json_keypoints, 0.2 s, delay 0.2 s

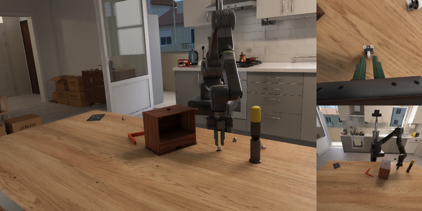R 561 174 43, 0 0 -100, -46 89 0, 14. Base. Camera 1688 466 503, -86 -45 -23, -45 89 -7
{"arm": {"points": [560.5, 173.2, 162.7, 568.9, 158.3, 42.7, 552.9, 188.8, 42.7]}, "base": [0.0, 0.0, 0.000]}

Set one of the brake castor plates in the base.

{"arm": {"points": [558.8, 172.8, 152.3, 567.2, 157.9, 32.3, 551.2, 188.5, 32.3]}}
